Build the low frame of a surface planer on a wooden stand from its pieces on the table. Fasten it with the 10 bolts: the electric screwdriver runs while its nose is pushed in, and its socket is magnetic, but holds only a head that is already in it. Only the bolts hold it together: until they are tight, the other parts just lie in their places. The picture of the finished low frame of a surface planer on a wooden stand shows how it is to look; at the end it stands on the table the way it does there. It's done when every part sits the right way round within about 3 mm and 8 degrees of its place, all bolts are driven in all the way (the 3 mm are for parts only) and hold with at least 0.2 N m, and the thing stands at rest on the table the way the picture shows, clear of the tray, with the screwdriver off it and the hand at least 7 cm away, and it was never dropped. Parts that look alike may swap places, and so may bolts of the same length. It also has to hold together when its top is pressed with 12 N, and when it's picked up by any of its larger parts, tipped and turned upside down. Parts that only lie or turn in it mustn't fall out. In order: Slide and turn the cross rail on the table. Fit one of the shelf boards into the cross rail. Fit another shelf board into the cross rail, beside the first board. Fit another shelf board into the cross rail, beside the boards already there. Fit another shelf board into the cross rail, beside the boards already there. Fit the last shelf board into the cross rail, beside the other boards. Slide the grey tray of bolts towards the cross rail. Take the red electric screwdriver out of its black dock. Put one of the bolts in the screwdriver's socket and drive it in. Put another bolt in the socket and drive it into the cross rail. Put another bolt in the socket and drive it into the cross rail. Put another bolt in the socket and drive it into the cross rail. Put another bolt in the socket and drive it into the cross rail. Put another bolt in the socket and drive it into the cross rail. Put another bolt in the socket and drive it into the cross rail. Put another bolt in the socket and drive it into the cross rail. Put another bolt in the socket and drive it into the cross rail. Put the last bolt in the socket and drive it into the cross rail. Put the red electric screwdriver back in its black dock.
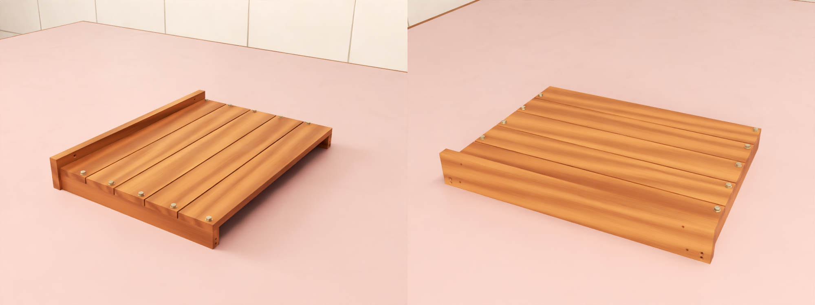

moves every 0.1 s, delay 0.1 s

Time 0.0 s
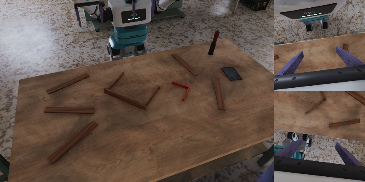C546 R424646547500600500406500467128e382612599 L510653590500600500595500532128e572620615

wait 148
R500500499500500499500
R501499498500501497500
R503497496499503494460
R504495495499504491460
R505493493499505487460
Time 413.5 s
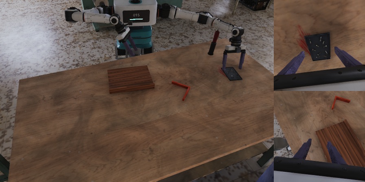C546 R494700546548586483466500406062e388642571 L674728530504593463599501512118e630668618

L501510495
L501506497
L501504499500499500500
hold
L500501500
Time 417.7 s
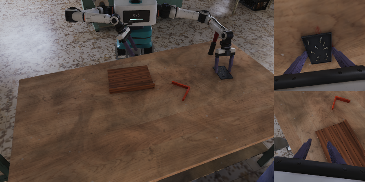C546 R494700546548586483466500406062e388642571 L658733531505593463599500513096e632668628

L476497503
L476495503
L477495504
L477496504
L477497503
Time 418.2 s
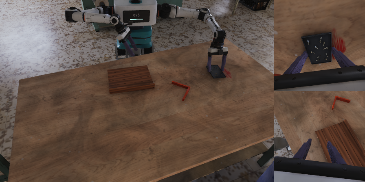C546 R494700546548586483466500406062e388642571 L645732533505593463599500513096e633666633

L477497503
L476497503
L476498503
L477498503
L477497503
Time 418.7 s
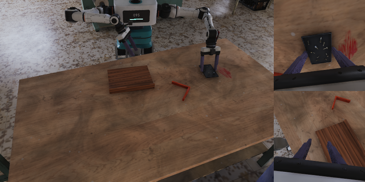C546 R494700546548586483466500406062e388642571 L632732535505593463599500513096e633665635

L477496504
L477496504
L477496504
L476496503
L476496503499501501500
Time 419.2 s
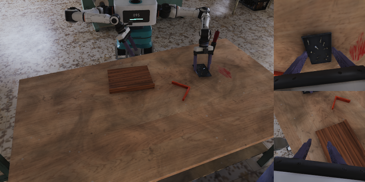C546 R494700546548586483466500406062e388642571 L620732537505593463599500513096e633665635

L476497504
L477497504
L476497503
L475496502
L475496503e499501491
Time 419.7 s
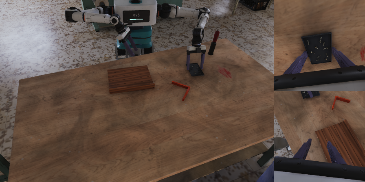C546 R494700546548586483466500406062e388642571 L607732539504593463599501512096e633666634

L476496504
L476496504
L477497503
L477497502
L478497503
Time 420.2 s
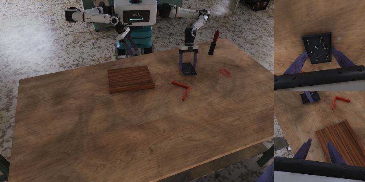C546 R494700546548586483466500406062e388642571 L593732541504593463599500512096e632668629

L478497504
L477497504
L477497504
L477497504e496504484
L476497504
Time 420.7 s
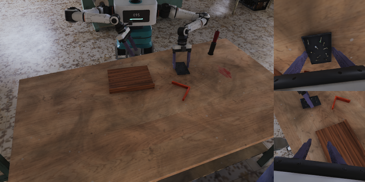C546 R494700546548586483466500406062e388642571 L581732543504593463599500512096e630671622

L477496504
L477496504
L476497504
L477499504
L481500503
